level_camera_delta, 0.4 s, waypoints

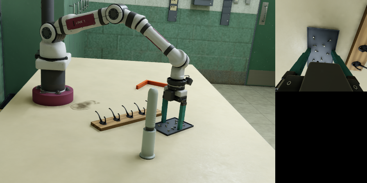R 164 477 1128, 0 100 0, -68 0 74, 69. Camera 1252, 2 31 95, 100 -8 0

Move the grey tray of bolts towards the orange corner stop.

R500484502500500500510
